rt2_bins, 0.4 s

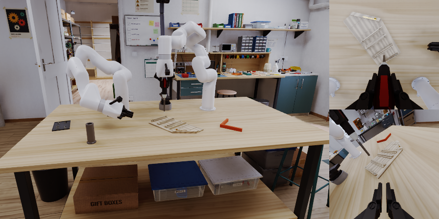R 352 -286 848, 1 93 -35, 88 -18 -45, 8. L 307 -61 1016, 1 0 -100, 0 -100 0, 28. Camera 1562 -283 1245, -94 17 -30, 17 98 0

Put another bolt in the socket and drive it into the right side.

0 117 64 123 70 202 73 229 105 161 104 128 128 128 255
